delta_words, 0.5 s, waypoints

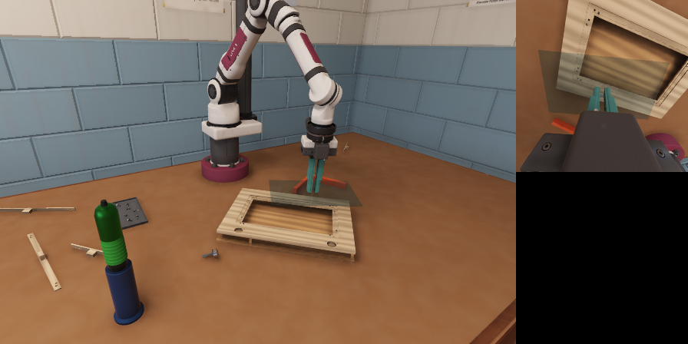R 150 338 669, -1 100 5, -100 -1 -2, 7. Camera 426, 1 40 91, 100 -2 0

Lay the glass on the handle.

R left 64 down 25 near 41 tipnear 1 cw 14 close 7
